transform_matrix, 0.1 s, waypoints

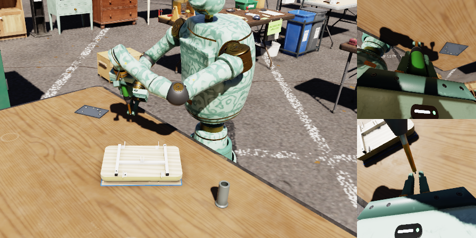R 431 -66 82, 49 59 -64, 76 -65 -1, 14. L 473 -14 213, -24 -29 -93, 66 -75 6, 33. Base. Camera 963 1350 849, -43 -77 -47, -89 46 6
right matrix: 0.421 0.762 0.492 0.431 0.487 -0.648 0.585 -0.066 0.765 -0.007 -0.644 0.082; gripper: 0.014
left matrix: 0.710 0.661 -0.241 0.473 0.598 -0.748 -0.288 -0.014 -0.371 0.061 -0.927 0.213; gripper: 0.033
base: 0.000 0.000 0.000

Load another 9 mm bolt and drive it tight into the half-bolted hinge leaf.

right matrix: 0.565 0.669 0.482 0.418 0.388 -0.732 0.560 -0.091 0.728 -0.129 -0.674 0.101
left matrix: 0.710 0.662 -0.240 0.491 0.598 -0.747 -0.289 0.021 -0.371 0.062 -0.927 0.221; gripper: 0.023
